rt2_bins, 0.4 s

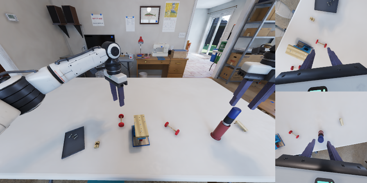R 454 -440 242, 0 0 -100, -35 -94 0, 52. L 557 105 176, 0 0 -100, 73 68 -1, 55. Base. Camera 159 0 495, 84 0 -54, 0 -100 0

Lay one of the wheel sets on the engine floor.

0 128 128 128 128 128 128 151 127 128 76 128 127 34 53 128 128 128
